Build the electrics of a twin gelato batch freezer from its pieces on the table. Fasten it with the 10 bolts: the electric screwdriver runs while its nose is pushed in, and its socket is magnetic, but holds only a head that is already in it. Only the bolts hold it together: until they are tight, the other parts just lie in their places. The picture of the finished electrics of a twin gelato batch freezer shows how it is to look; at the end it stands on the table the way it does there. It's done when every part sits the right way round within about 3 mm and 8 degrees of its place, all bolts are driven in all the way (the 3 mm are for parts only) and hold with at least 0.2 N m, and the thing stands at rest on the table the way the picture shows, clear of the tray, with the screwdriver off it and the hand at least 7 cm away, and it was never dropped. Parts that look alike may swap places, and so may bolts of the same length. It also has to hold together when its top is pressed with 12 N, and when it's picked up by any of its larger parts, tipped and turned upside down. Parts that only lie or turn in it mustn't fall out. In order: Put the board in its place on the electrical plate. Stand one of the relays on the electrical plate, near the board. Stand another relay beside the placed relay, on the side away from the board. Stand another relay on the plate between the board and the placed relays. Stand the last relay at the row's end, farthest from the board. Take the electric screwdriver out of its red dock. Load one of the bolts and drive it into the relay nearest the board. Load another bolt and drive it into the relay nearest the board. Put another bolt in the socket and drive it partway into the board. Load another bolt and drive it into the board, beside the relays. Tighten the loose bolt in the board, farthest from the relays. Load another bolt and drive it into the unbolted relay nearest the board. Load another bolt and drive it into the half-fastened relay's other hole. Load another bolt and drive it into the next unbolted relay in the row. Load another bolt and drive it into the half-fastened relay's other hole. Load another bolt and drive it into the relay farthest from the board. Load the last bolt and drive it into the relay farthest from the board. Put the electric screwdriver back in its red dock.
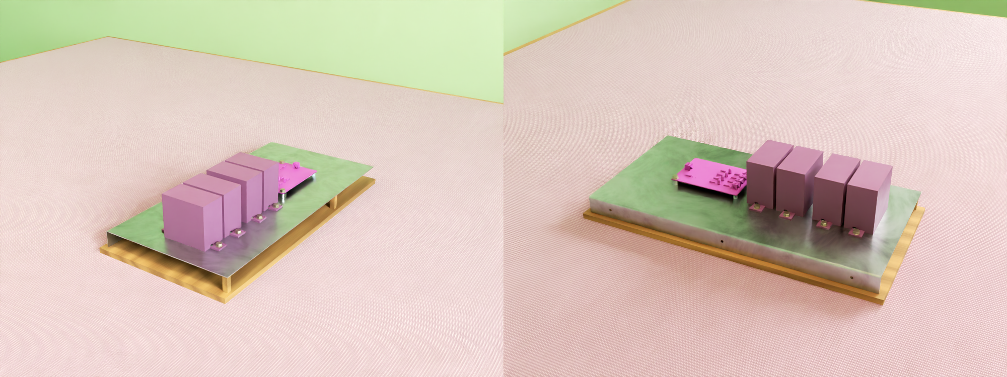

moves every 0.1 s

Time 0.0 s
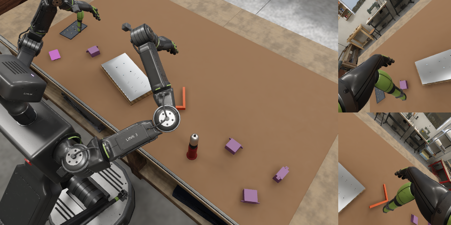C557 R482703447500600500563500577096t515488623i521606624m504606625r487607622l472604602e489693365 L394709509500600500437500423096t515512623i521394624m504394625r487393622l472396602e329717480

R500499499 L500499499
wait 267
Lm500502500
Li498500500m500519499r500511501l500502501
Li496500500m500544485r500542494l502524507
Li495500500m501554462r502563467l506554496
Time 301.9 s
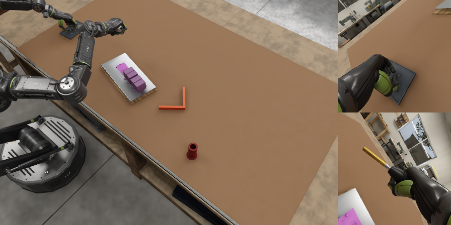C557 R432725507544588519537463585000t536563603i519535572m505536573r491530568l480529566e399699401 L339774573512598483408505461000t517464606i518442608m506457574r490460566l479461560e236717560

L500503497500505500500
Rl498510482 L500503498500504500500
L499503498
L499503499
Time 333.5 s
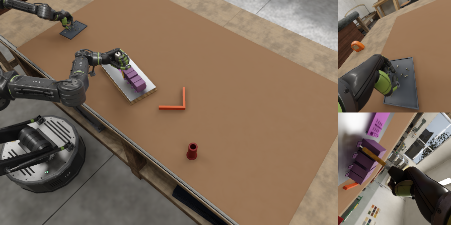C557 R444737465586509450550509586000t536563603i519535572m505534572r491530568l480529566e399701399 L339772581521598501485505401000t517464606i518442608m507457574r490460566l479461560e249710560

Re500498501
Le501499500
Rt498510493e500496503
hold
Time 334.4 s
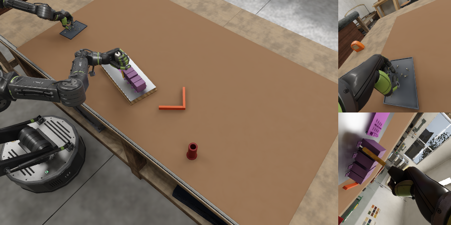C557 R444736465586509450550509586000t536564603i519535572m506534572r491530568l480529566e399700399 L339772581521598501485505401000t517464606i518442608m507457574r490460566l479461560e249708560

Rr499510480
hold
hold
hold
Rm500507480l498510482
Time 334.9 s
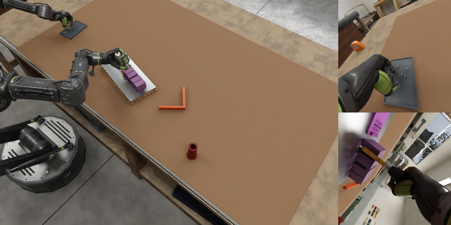C557 R444736465586509450550509586000t536564603i520535572m506534572r491530568l480529566e399700399 L339772581521598501485505401000t517464606i518442608m507457574r490460566l479461560e249708560

Ri502508482
hold
Rl499510482
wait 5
Rm499507480
hold
Ri501508482
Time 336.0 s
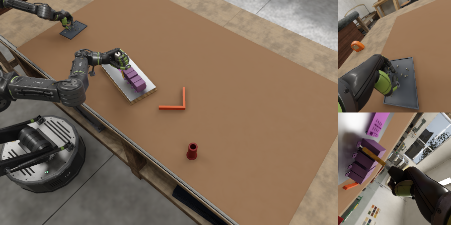C557 R444736465586509450550509586000t536564603i520535572m505534572r491530568l480529566e399700399 L339772581521598501485505401000t517464606i518442608m507457574r490460566l479461560e249708560

hold
hold
hold
Rm500507480
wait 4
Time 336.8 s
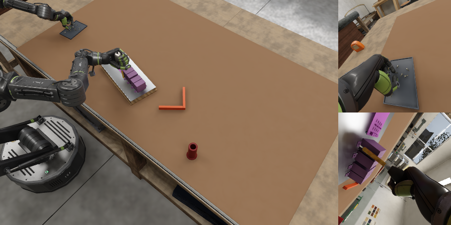C557 R444736465586509450550509586000t536564603i520535572m505534572r491530568l480529566e399700399 L339772581521598501485505401000t517464606i518442608m507457574r490460566l479461560e249708560

hold
hold
hold
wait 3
Rm501507480
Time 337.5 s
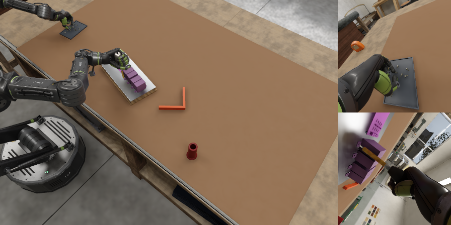C557 R444736465586509450550509586000t536564603i520535572m505534572r491530568l480529566e399700399 L339772581521598501485505401000t517464606i518442608m507457574r490460566l479461560e249708560

Rt498510494
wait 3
Rl499511481
R499498500i502508482m500507480
R500499500
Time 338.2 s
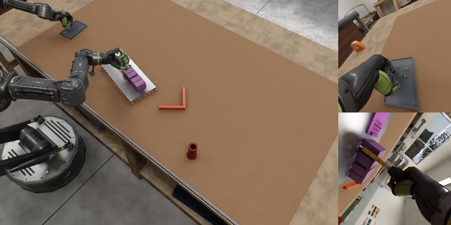C557 R444736465586509450550509586000t536564603i520535572m506534572r491530568l480529566e399700399 L339772581521598501485505401000t517464606i518442608m507457574r490460566l479461560e249708560

R500500501
R500501501
R499501500
R499501500
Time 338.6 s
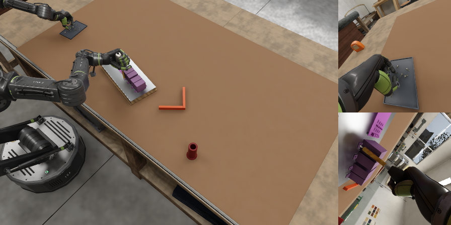C557 R444738465586509450550509586000t536564603i520535572m506534572r491530568l480529566e399701399 L339772581521598501485505401000t517464606i518442608m507457574r490460566l479461560e249708560

R499500500
R499500500
R499501500
R500501499i501508482m499507480
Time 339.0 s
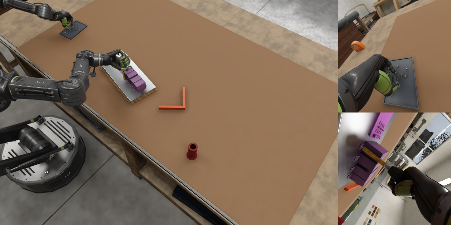C557 R445739465586509450550509586000t536564603i520535572m506534572r491530568l480529566e399701400 L339772581521598501485505401000t517464606i518442608m507457574r490460566l479461560e249708560

R500501499l499511482
hold
R499501499
hold
Rm500507480
hold
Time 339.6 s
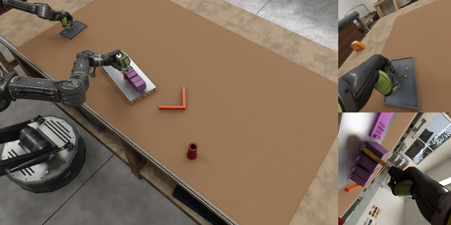C557 R445739465586510450550509586000t536564603i519535572m505534572r491530568l480529566e399702399 L339772581521598501485505401000t517464606i518442608m507457574r490460566l479461560e249708560

hold
hold
Rl498510482
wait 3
Rl499511482
Rm501507480
hold
R499502499
R499503499
R499504499
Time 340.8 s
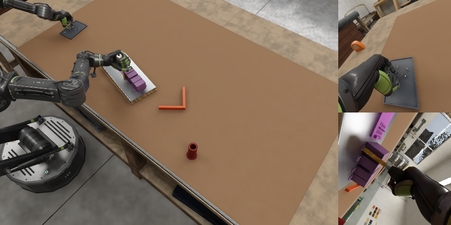C557 R445740465586510450549509586000t536564603i519535572m506534572r491530568l480529566e399702399 L339772581521598501485505401000t517464606i518442608m507457574r490460566l479461560e249709560

R499504498
Ri502508482m500507480
R500503498499501499500
hold
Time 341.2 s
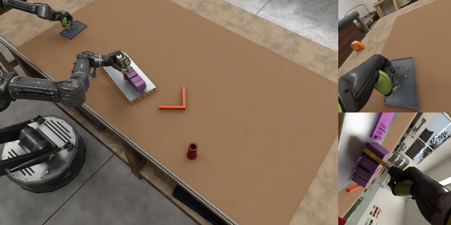C557 R445740465586511449550509586000t536564603i520535572m506534572r491530568l480529566e399702399 L338772581521598501485505401000t517464606i518442608m507457574r490460566l479461560e249709560

R499503499
Rt498511493
hold
hold
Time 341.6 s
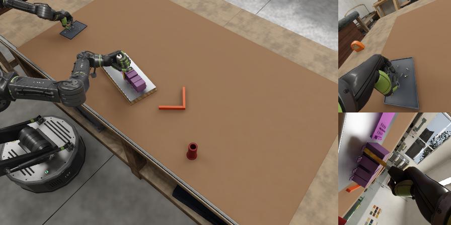C557 R445740465586511449550509586000t536564603i520535572m506534572r491530568l480529566e399702400 L338772581521598501485505401000t517464606i518442608m507457574r490460566l479461560e249709560

R499503499
hold
hold
hold
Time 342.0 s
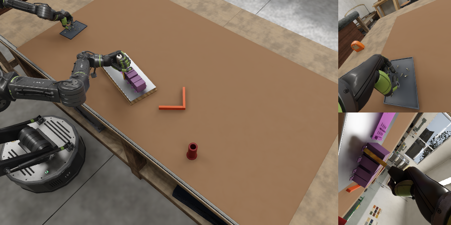C557 R445741465586511449550509586000t536564603i520535572m506534572r491530568l480529566e399702400 L338772581521598501485505401000t517464606i518442608m507457574r490460566l479461560e249709560

hold
R500503498
Rl499511483
hold
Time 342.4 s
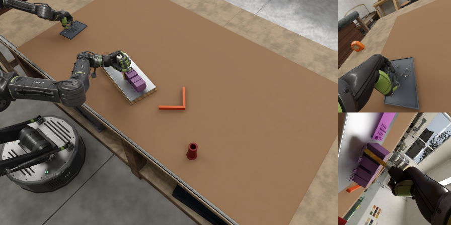C557 R445741465586511449550509586000t536564603i520535572m506534572r491530568l480529566e399702399 L338772581521598501485505401000t517464606i518442608m507457574r490460566l479461560e249709560

hold
R499503499
hold
hold
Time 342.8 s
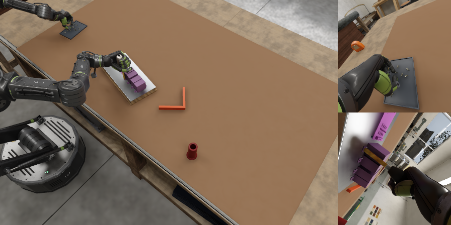C557 R445741465586511449550509586000t536564603i520535572m506534572r491530568l480529566e399702400 L338772581521598501485505401000t517464606i518442608m507457574r490460566l479461560e249709560

Rt497511493m499507480
hold
hold
hold
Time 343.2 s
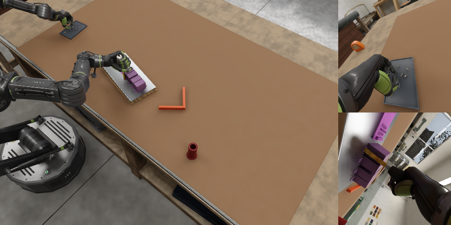C557 R445741465586511449550509586000t536564603i520535572m505534572r491530568l480529566e399702400 L338772581521598501485505401000t517464606i518442608m507457574r490460566l479461560e249709560

Rm500507480l498510483
Ri501508483
hold
hold
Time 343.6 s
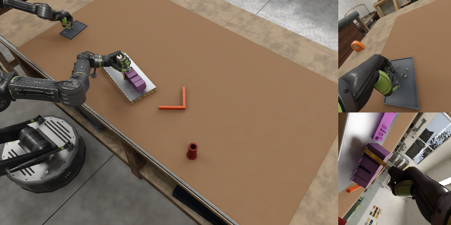C557 R445741465586511450550509586000t536564603i519535572m505534572r491530568l479529566e399702400 L338772581521598501485505401000t517464606i518442608m507457574r490460566l479461560e249709560

hold
Rl499510482
hold
hold
Rm501507480
hold
Rr500510480
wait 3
Rm500507480
R499500499
R498497499
